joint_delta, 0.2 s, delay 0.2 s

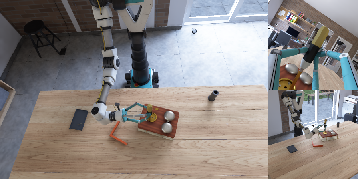R joints 35 -5 14 59 93 -99 3, 626 70 971, -1 97 24, 100 0 2, 19, tips 0 -23 198, 4 12 195, -4 12 195. Torso joints 398. Base. Camera 951 65 1808, -49 -9 -86, -2 100 -9

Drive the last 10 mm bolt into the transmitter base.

R499503501500502497500501t500532488i479478487m521479488 B500500500
